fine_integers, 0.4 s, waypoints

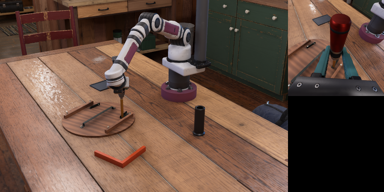R 345 79 909, -45 -72 -52, -85 53 0, 30. Camera 964 1347 1509, -45 -79 -41, -86 50 -2
34521,7900,90863,10585,-19084,5928,3041

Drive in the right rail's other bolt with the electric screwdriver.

34544,7907,90736,10568,-19130,5886,5
